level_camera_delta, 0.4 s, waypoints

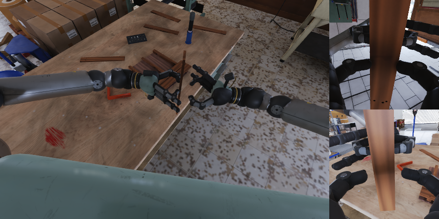R 92 428 343, -99 0 15, 15 0 99, 48, tips 0 -33 129, 23 103 129, 0 32 130, -23 103 129. L 58 409 347, 99 0 -16, 16 0 99, 34, tips 0 27 129, 23 -89 140, 0 -25 130, -23 -89 140. Base. Camera 699, 0 86 52, 100 0 0

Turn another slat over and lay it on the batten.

R500501501500500500501t500500500r500499501 L500500501500500500486t500485492i500500500m500523488r500500500 B524475570
